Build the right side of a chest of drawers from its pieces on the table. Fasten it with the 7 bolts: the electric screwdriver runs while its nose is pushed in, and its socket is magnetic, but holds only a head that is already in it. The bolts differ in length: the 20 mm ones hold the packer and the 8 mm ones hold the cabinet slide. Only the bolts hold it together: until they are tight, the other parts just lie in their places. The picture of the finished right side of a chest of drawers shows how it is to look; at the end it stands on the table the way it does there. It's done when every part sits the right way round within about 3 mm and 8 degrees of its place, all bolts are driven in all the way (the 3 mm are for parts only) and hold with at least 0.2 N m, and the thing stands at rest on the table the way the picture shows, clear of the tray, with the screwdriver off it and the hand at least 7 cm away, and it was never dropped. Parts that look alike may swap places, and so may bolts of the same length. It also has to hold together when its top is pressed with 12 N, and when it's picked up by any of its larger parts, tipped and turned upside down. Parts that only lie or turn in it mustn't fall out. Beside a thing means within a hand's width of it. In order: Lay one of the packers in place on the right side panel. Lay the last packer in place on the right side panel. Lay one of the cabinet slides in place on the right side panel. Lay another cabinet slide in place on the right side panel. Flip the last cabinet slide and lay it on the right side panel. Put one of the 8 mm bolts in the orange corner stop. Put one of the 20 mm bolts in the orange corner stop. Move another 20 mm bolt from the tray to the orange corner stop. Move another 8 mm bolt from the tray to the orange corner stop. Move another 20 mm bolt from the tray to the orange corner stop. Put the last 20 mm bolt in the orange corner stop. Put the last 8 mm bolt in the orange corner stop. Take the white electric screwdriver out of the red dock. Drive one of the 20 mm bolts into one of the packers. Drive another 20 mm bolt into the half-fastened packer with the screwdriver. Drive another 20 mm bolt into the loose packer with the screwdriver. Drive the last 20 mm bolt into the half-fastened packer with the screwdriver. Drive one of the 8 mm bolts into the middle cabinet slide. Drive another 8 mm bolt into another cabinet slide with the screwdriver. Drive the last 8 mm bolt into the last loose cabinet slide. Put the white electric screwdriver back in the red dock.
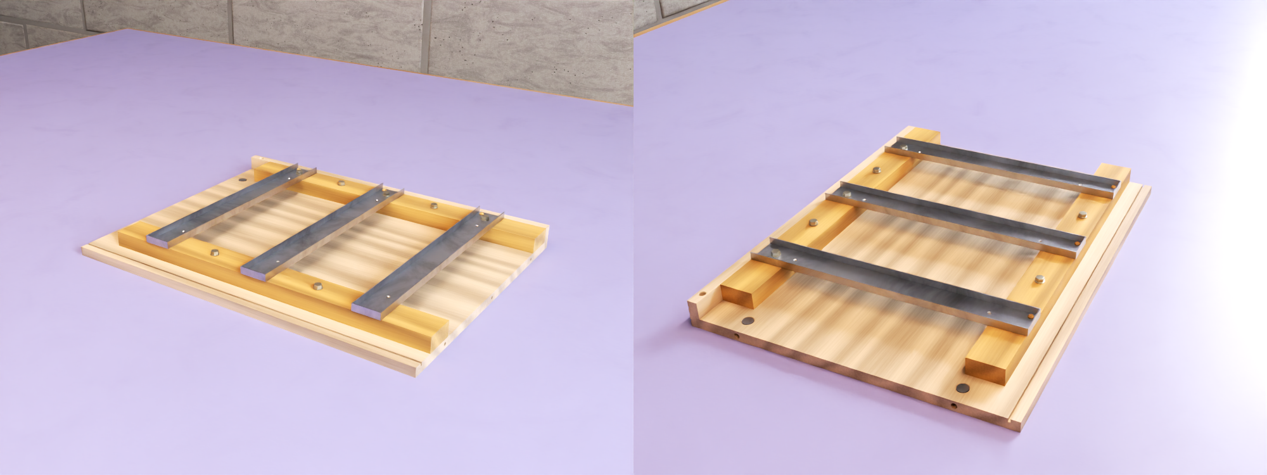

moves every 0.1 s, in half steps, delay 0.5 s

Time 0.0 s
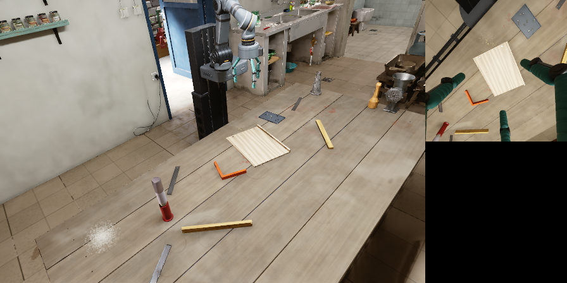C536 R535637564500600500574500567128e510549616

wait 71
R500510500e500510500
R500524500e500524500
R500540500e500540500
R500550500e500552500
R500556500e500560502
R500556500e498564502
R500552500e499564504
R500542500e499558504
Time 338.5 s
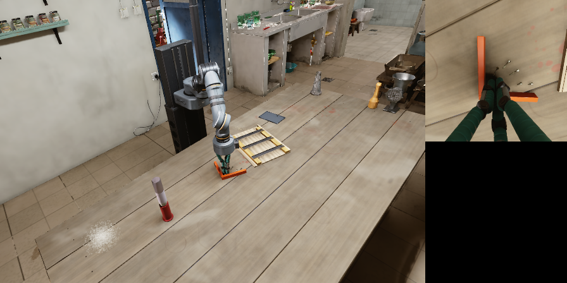C536 R495721489500600500546500589005e485607531

hold
hold
hold
hold
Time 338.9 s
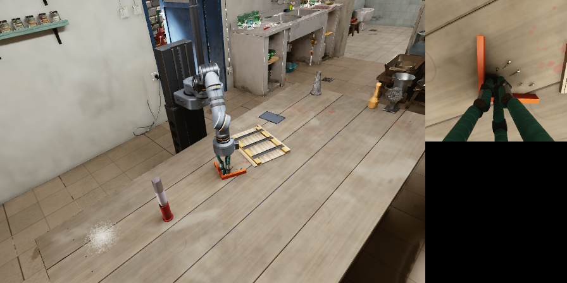C536 R495722488500600500546500589017e486607531

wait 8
R500498500
R500494500
R500488502
R500478502
R500466500
R505458505
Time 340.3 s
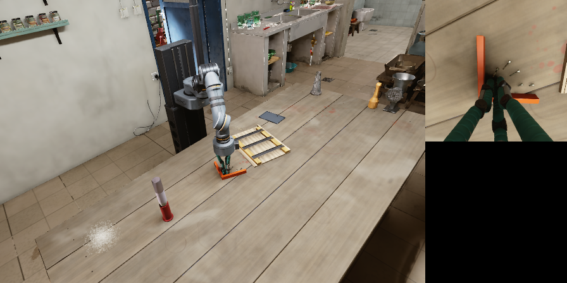C536 R495721488500600500546500589010e485607531

R512456516502496500500
R526464535502492498500
R541476554500488498500
R553488570500484498500
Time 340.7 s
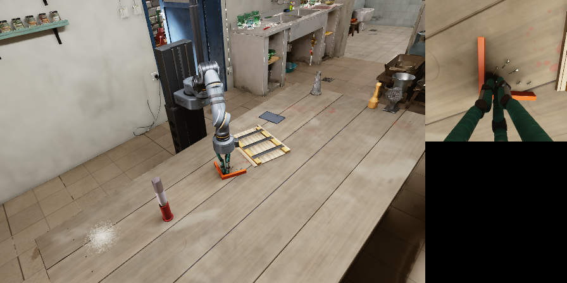C536 R495718489500600500546500589010e485605532

R559496581502482498500
R560500585502480498500
R562502585502480498500e546478549
R562502585502480498500
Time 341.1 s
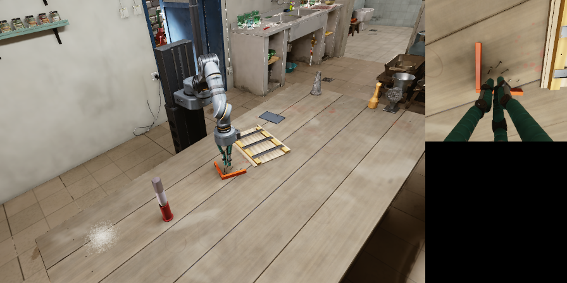C536 R500709496502600499541500591010e488596539

R562500585501482496500
R560500585499482496500
R560500583500480498500
R562500585502480498500
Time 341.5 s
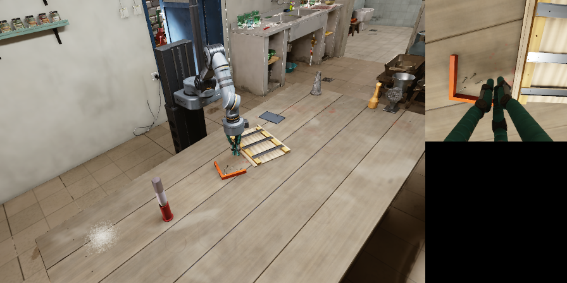C536 R513709514504600500528499596010e496590550

R562500586501480496500
R562500585499480496500
R562500586499480496500
R562500586499482496500
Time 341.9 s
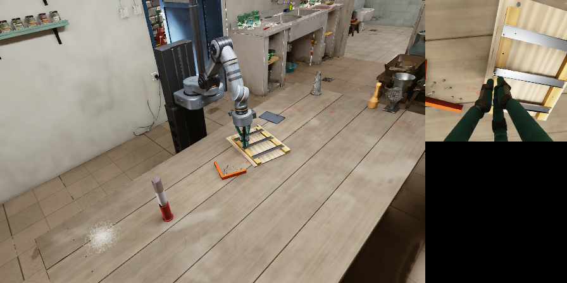C536 R527709532506600499514500599010e505586561

R560500585500482498500
R560500585500480498500
R562500585499480496500
R562500585499480496500
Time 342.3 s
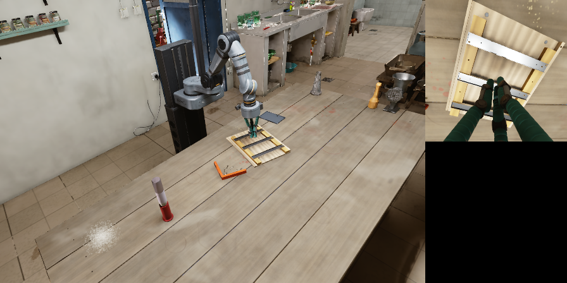C536 R541709551509600499499501600010e514584572

R562500585499480496500
R564500584499480496500
R563502582499482496500
R562502585499482496500
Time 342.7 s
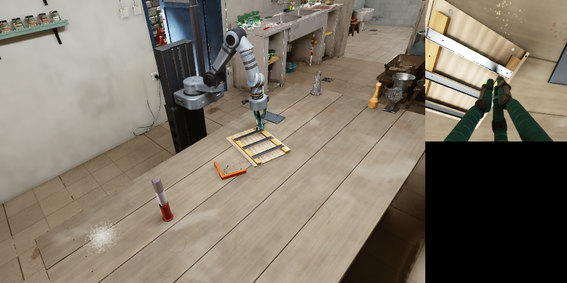C536 R554709569510599499484502599010e523583585

R564500584499480494500
R564500584499480494500
R562500583497480497500
R554500576497484497500
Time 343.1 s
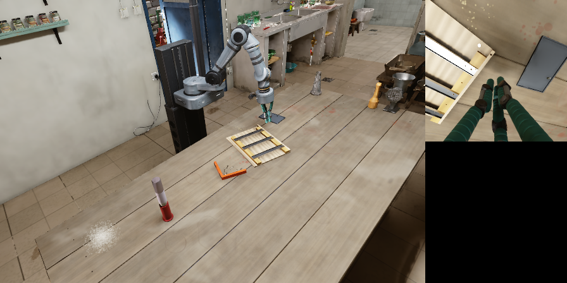C536 R568709588513599500470504595010e531585598

R543498562499486496500
R530498541499490496500
R517500521
R508500508
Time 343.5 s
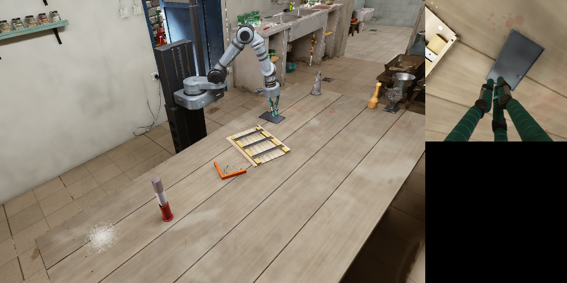C536 R582709606515599500456506590010e538587611

hold
hold
R500500500500498500500
R500500500
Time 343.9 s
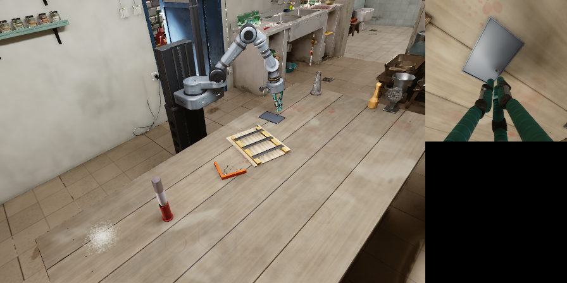C536 R589709616517599500450508586010e542589618

hold
hold
hold
hold
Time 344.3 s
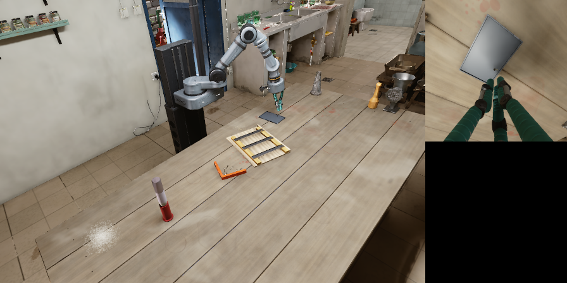C536 R589709616517599500450508586010e542589618

R498502500
R496506501500498500500
R492514500500496500500
R487522499500494500500
R488526501500492500500
R490526500
R494526499500498500500
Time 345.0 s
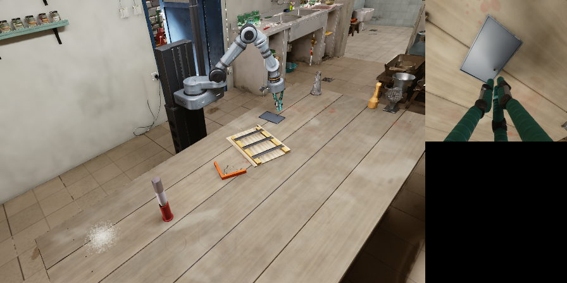C536 R588710616517599500449508586010e542589618

R498524500
R500520500
R502516500
R500512500
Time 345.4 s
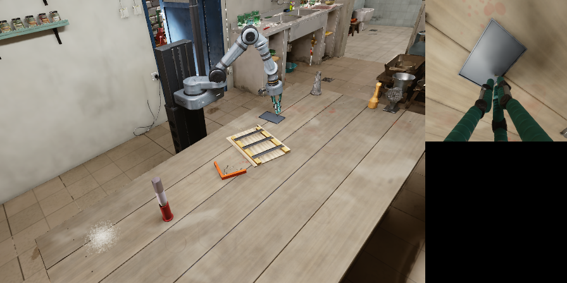C536 R586715616517599501445509583010e544591617

R500510502
hold
hold
R500502500500498500490
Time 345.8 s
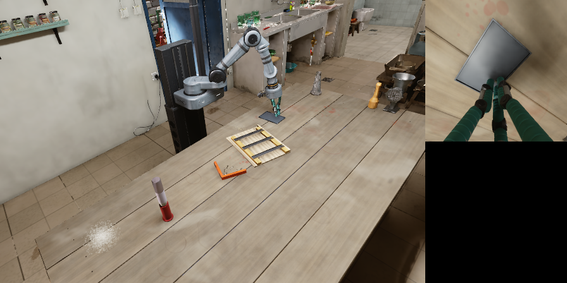C536 R586720616517599501445509583010e547594617

hold
hold
hold
hold
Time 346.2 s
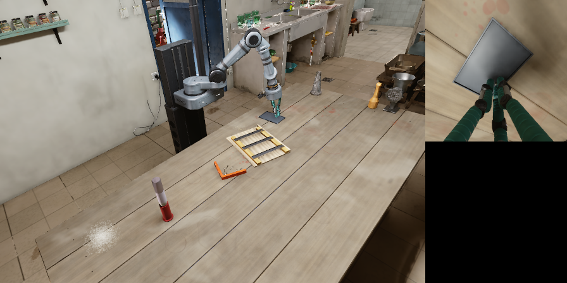C536 R586721616517599501445509583010e548595617

hold
R500500500
hold
hold
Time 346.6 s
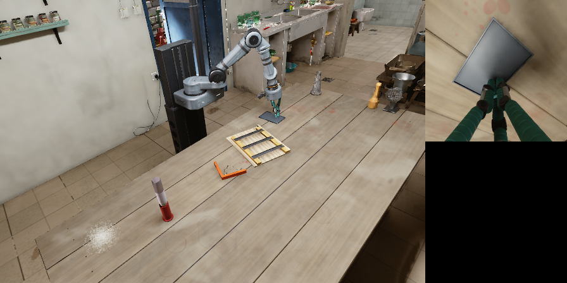C536 R586721616517599501444509583005e548595616

hold
hold
hold
hold
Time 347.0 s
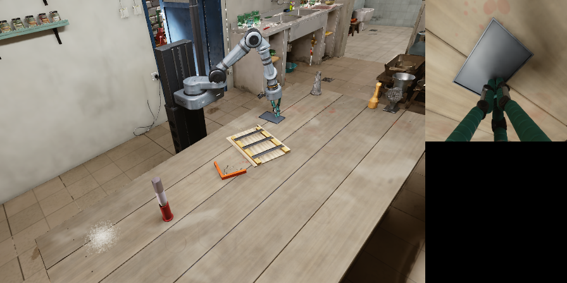C536 R586721616517599501444509583005e548595616

hold
R500498500
R500490500
R500482500
R500472500500502500500
R498464498
R492460490502508502500
R482460475504518501500
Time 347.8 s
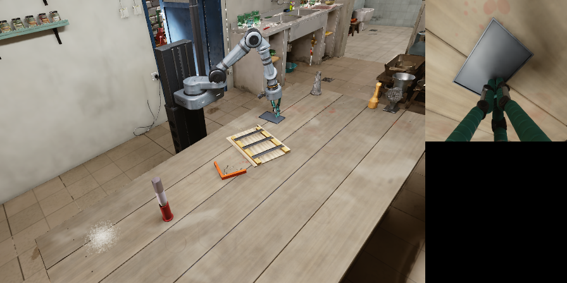C536 R586721616517599501444509583005e547594616

R471470451507536503500
R458484433507552505500
R447496420509560504500
R444502414509564504500e475492450
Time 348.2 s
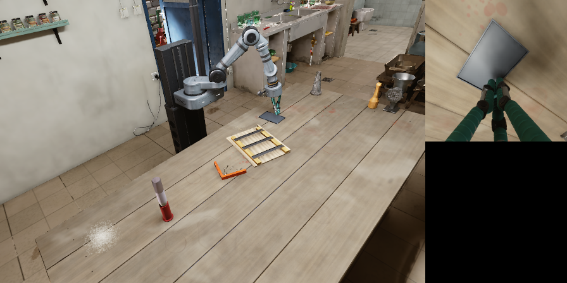C536 R586714616517598501446508583005e542589616

R443502412510566506500
R442500415508568506500
R442500413507568505500
R442500413507568505500
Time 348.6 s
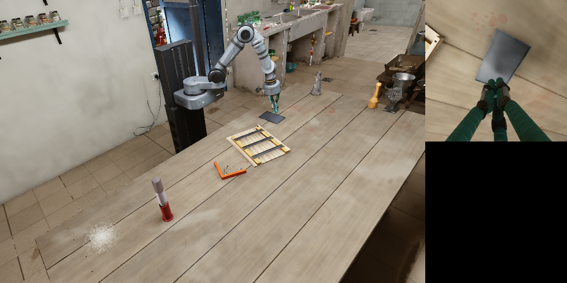C536 R578708604516599501473503596005e535585608

R443500412507568505500
R445502412507566505500
R442502415505566505500
R442502413505568505500
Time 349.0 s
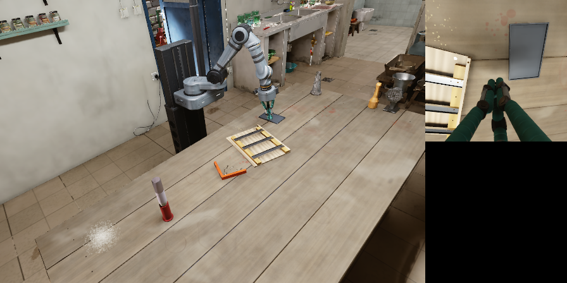C536 R566708585513599501524496597005e529584596

R442502413505568505500
R442500415505568505500
R444500414503568505500
R444500414503566505500
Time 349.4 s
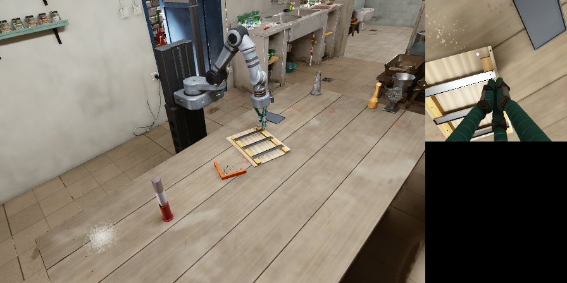C536 R555708569511599501564492577005e523584586

R443500412503566503500
R443500412501568504500
R443500412501568504500
R442502413501568504500
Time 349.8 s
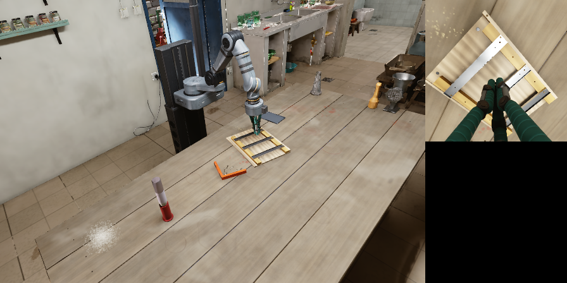C536 R540709548508600501596492528005e515586572

R442502413501568504500
R442500413501568504500
R443500412501568504500
R444502414499566504500
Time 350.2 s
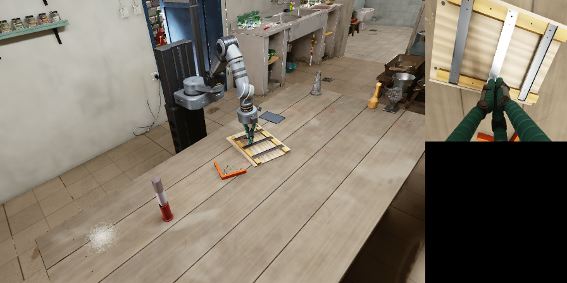C536 R528709529506600500597495477005e507590561

R450508421499560504500
R456512432498552502500
R469522452498536502500
R482532473498520500500
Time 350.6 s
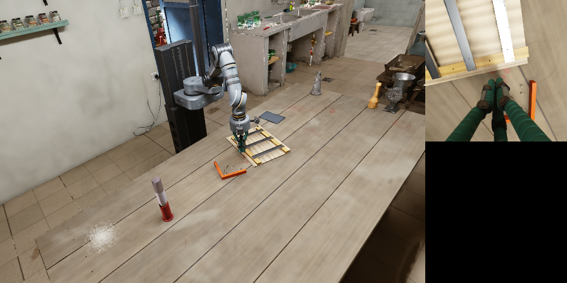C536 R515709510503600500573498432005e500596549

R495536489496508501500
R499534496
R502528500
R500522500500500500500
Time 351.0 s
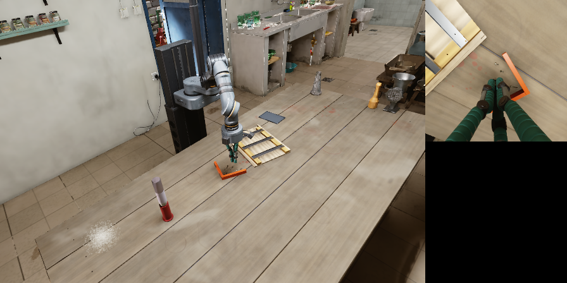C536 R504711493500600501538500408005e494604539

R500514500
R500510500
R500506500
R500502500500500500514
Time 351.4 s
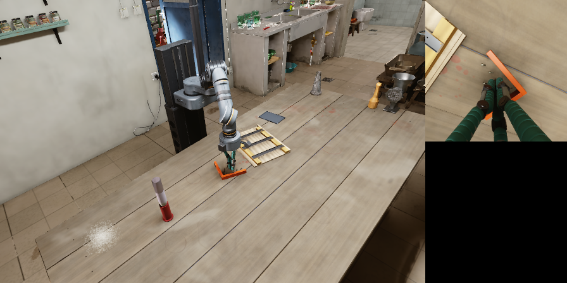C536 R503718491500600499533500406005e495609537

R500500500500500500504
hold
hold
hold
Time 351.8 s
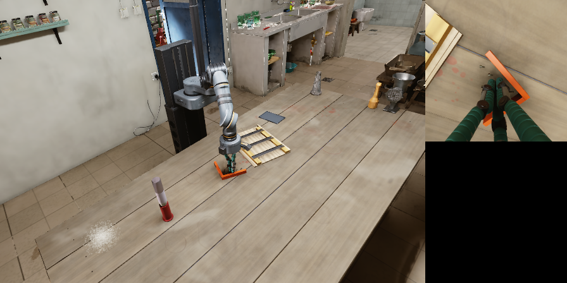C536 R503721491500600500533500405005e495610536

hold
hold
hold
hold
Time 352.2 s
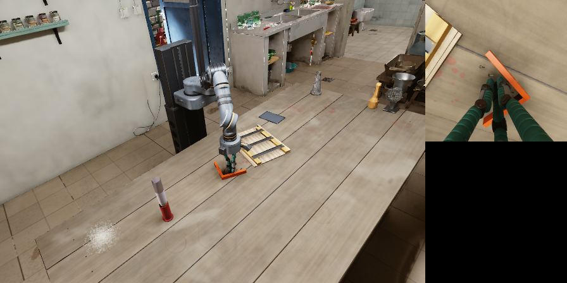C536 R503721491500600499533500405010e495610536

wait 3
R500496500
R500488500
R500480500
R500466502
R500456502
R500450500
R500450500
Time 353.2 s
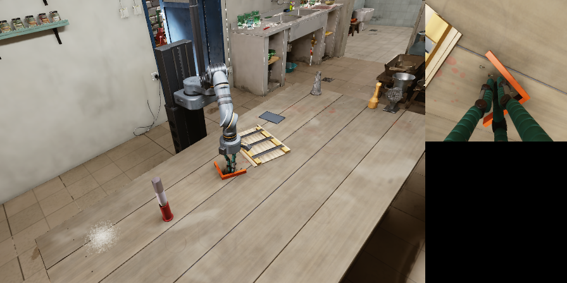C536 R503721491500600499533500405010e495609537

R500464500
R500482500
R500494500
hold
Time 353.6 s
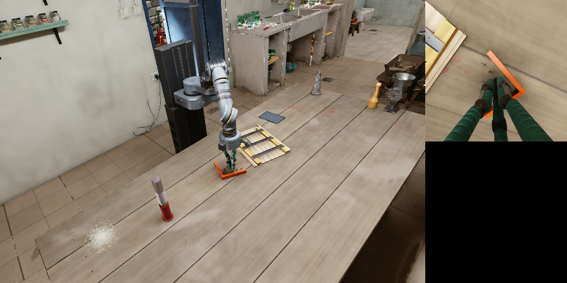C536 R503713491500600499533499406010e494604539

hold
R500500500
hold
hold
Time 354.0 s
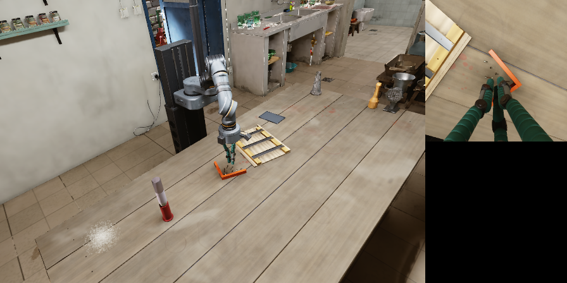C536 R503706491500600499533499406010e494602541

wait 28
R500498500
R500492500
R500486498
R498478498500498500500
R495474495498494502540
R488474490495484505540
R480478486492474508540
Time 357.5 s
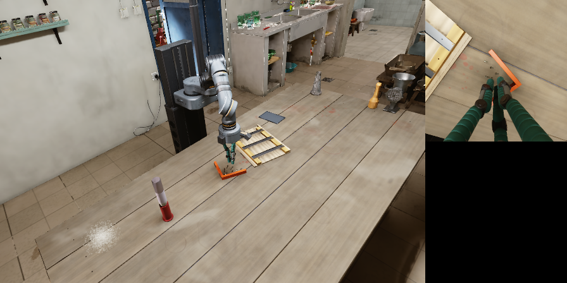C536 R503705491500600499533500406010e494601541

R471482480489466513540
R464488475487458517540
R461490474486452521540
R461492472487452523537
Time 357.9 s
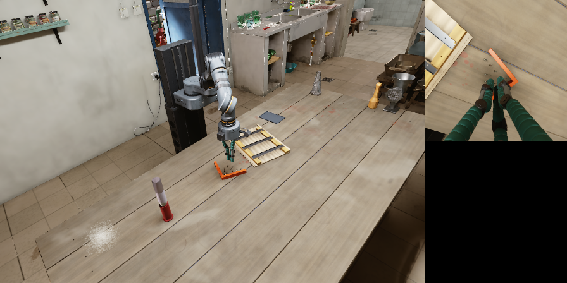C536 R502700490498600498538498408016e493599543

R460490470487452525500
R459488470490452527500
R459488472492454528500
R461490472492456530500
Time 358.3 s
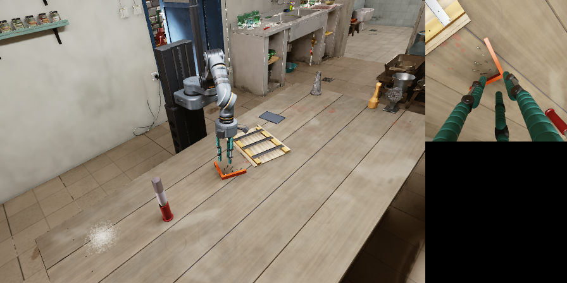C536 R494697485489598486565497424052e493596545

R461490472493456532500
R459490472495456532500
R459490470495458534500
R458490468496458538500
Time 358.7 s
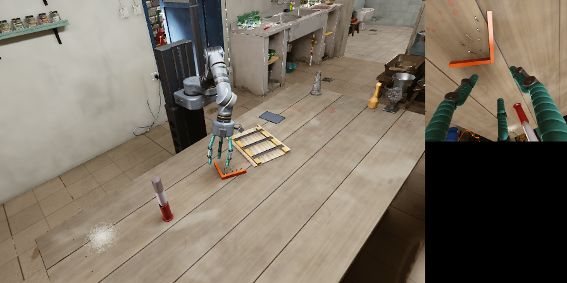C536 R485695479477593472587507452080e493594548

R462490469499460539500
R461490472500462539500
R459490472501464541500
R459488472501466543500
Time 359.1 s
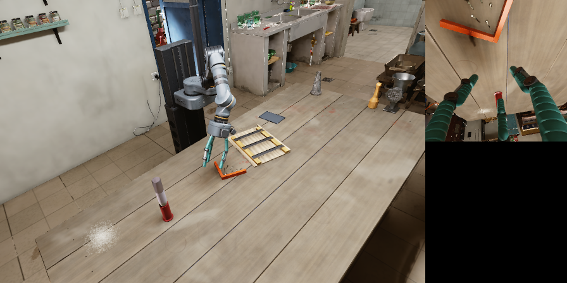C536 R477693473468586461594525479080e493594548

R461488472501466543500
R461488472502468545500
R459488472504470546500
R461488472504472546500
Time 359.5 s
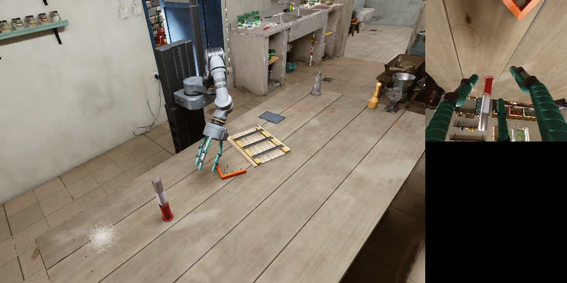C536 R469691467459576449586551507080e493596548

R461488472505474548500
R461488472507474550500
R461488472507476550500
R461488472507480550500
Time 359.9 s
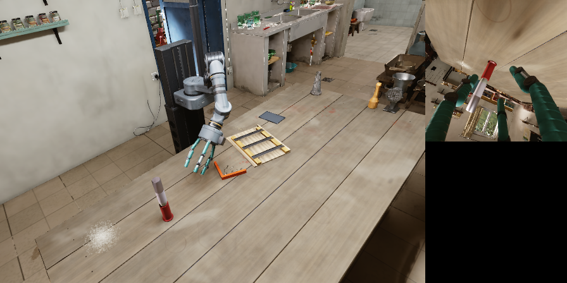C536 R459688460450561438556577530080e493601546

R463488473507482550500
R466490477508484545500
R471492482506488538500e487534489
R478492484504492528500
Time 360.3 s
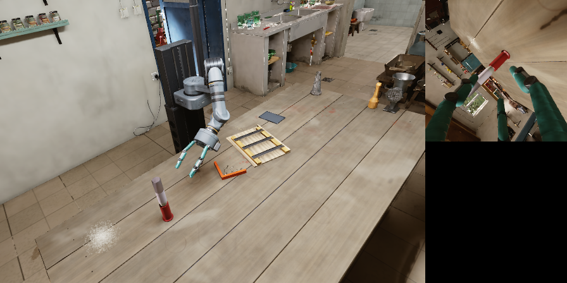C536 R450686454443545431518589542080e491607542

R488496492502496516500
R493496495499498506500
R498500500500500502500
R498500500
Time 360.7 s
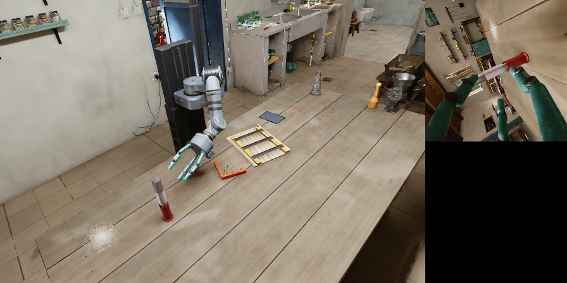C536 R443683448440529426483586548080e488614538

hold
hold
hold
hold
